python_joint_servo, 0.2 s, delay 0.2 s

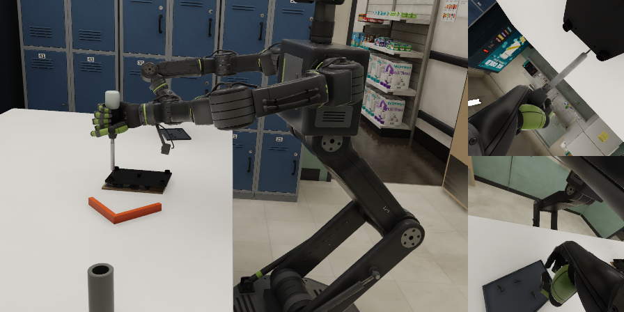R joints 68 62 -74 66 106 -115 -125, 377 -450 58, -15 -9 -98, -71 70 4, 0, tips 17 36 106, 18 59 108, 6 43 75, -10 40 66, -22 39 59. L joints 82 22 -101 93 -5 -65 5, 661 64 176, 86 50 -6, -49 85 18, 0, tips 35 -65 102, 20 -37 69, 5 -35 69, -9 -31 67, -21 -29 65. Torso joints 343. Base. Camera 553 1269 507, -22 -92 -31, -98 21 7
right.servo_j([1.191, 1.079, -1.292, 1.154, 1.857, -2.010, -2.185])
right.gripper.move(0.000)
right.move_thumb(0.017, 0.036, 0.106)
right.move_index(0.018, 0.059, 0.108)
right.move_middle(0.006, 0.043, 0.075)
right.move_ring(-0.010, 0.040, 0.066)
right.move_little(-0.022, 0.039, 0.059)
left.servo_j([1.429, 0.385, -1.764, 1.619, -0.089, -1.126, 0.085])
left.gripper.move(0.000)
left.move_thumb(0.035, -0.065, 0.102)
left.move_index(0.020, -0.037, 0.069)
left.move_middle(0.005, -0.035, 0.069)
left.move_ring(-0.009, -0.031, 0.067)
left.move_little(-0.021, -0.029, 0.065)
torso.move(0.343)
base.move(0.000, 0.000, 0.000)

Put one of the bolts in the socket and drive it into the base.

right.servo_j([1.289, 1.069, -1.514, 1.143, 1.744, -2.011, -2.532])
right.gripper.move(0.001)
right.move_thumb(0.018, 0.036, 0.106)
right.move_little(-0.021, 0.039, 0.059)
left.servo_j([1.426, 0.384, -1.763, 1.616, -0.086, -1.123, 0.088])
left.move_thumb(0.034, -0.071, 0.098)
left.move_index(0.022, -0.046, 0.056)
left.move_middle(0.005, -0.042, 0.056)
left.move_ring(-0.011, -0.042, 0.050)
left.move_little(-0.023, -0.040, 0.046)
torso.move(0.346)
